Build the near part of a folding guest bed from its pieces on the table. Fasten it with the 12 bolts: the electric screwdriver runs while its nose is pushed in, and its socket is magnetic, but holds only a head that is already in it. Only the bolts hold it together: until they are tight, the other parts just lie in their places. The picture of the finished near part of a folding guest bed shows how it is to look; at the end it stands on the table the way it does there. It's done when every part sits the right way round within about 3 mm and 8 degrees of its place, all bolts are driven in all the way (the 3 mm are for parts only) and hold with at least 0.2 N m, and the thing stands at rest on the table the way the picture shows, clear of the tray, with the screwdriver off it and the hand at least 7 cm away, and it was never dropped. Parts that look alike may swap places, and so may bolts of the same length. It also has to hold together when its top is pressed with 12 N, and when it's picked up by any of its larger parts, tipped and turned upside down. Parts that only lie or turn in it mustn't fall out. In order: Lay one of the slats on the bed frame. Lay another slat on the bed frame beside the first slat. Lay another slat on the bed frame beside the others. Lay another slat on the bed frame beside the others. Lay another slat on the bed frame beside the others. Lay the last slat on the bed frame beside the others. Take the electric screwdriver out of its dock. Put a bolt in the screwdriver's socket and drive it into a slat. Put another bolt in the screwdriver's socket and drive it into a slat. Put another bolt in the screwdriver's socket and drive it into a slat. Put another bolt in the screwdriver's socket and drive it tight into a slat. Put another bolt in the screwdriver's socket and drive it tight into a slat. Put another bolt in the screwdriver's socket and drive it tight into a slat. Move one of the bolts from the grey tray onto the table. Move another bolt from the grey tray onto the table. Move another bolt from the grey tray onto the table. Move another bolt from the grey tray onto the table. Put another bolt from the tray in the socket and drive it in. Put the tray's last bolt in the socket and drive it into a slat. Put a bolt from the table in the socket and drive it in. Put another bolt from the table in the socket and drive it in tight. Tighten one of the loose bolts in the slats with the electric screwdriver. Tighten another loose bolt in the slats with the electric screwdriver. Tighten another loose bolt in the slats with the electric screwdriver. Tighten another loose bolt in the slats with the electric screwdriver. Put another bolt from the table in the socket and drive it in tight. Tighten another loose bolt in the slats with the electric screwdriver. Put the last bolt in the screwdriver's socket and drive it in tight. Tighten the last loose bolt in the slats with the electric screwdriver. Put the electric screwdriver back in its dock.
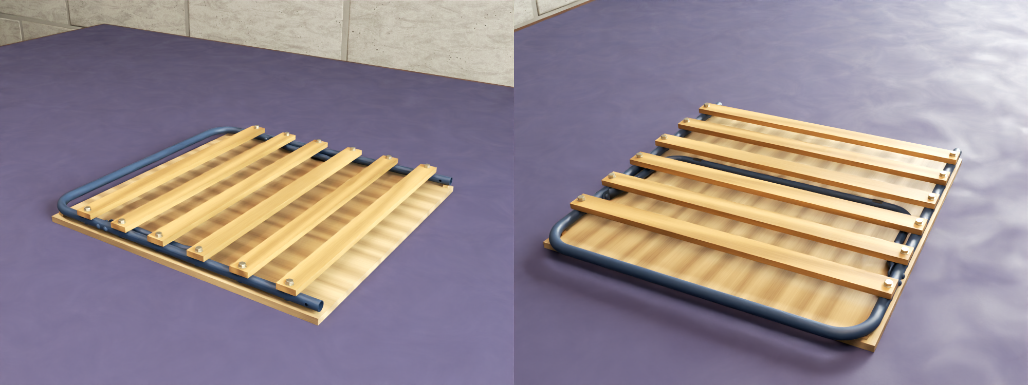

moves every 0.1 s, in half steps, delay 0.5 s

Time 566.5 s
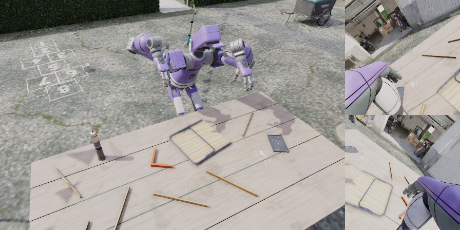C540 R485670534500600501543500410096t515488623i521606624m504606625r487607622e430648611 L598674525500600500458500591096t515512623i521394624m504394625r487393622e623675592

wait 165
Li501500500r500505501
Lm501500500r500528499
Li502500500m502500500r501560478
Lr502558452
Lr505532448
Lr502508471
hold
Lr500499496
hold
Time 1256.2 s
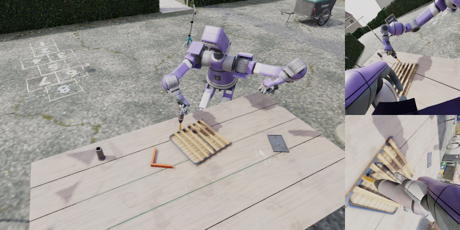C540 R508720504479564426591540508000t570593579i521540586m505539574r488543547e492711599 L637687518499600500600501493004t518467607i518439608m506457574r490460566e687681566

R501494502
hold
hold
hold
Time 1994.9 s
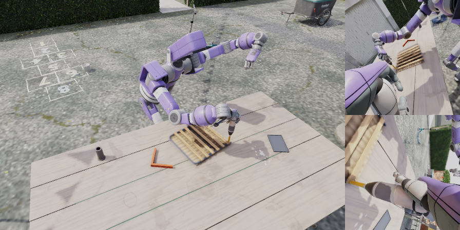C540 R597718485575564484504519598000t572592578i521533580m505536571r488543547e505713497 L629687597500600500557500582005t518467606i518439608m506456575r490460566e602673662

hold
hold
hold
hold
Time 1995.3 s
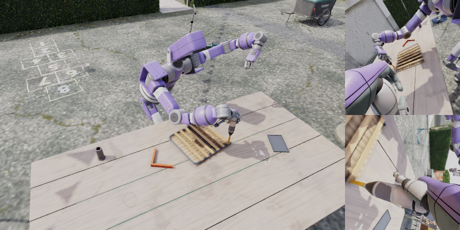C540 R597718485575564485504519598000t572592578i521533580m505536571r488543547e505713497 L629687597499600500557500582005t518467606i518439608m506456575r490460566e602673661

Re505506506
hold
hold
hold
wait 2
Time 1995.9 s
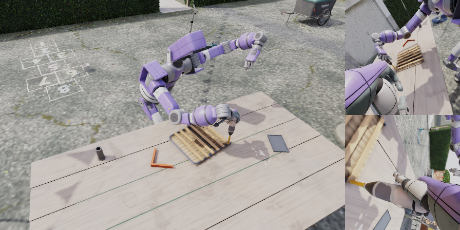C540 R597718485575564484504519598000t572592578i521533580m505536571r488543547e505713497 L629687597499600500557500582005t518467606i518439608m506456575r490460566e602673661

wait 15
R500498500
hold
R501498502
R499498503
R498498501
R498498496
hold
R504500498
R504500503
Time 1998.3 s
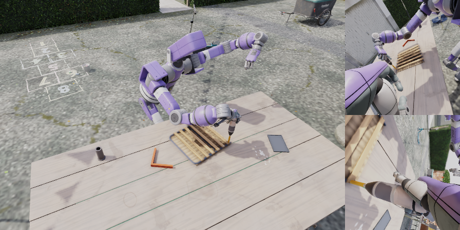C540 R597718485575564485504519598000t572592578i521533580m505536571r488543547e506714497 L629687597499600500557500582005t518467606i518439608m506456575r490460566e602673661

R503500505
R500498504
R495498504
R496500500
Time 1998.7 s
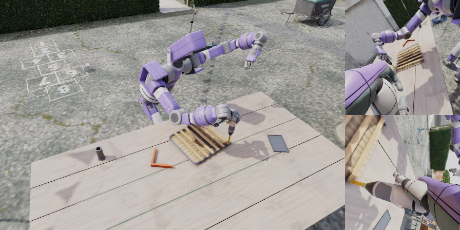C540 R597718485575564485504519598000t572592578i521533580m505536571r488543547e506713497 L629687597500600500557500582005t518467606i518439608m506456575r490460566e602673661

R495500494
R501500493
R505500496
R505500502
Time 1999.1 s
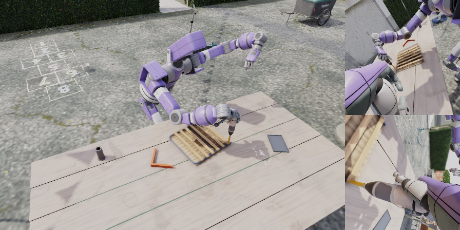C540 R597718486575564484504519598000t572592578i521533580m505536571r488543547e506714497 L629687597499600500557500582005t518467606i518439608m506456575r490460566e602673661

R503500507
R500498509
R495498504
R495498498
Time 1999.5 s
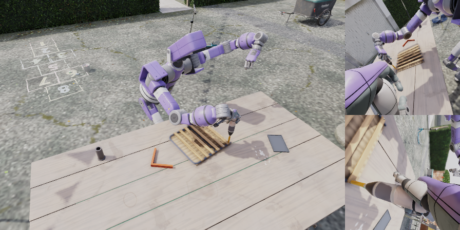C540 R597718485575564485504519598000t572592578i521533580m505536571r488543547e506713497 L629687597500600500557500582005t518467606i518439608m506456575r490460566e602673661

R497498493
R501500493
R505500496
R505500502
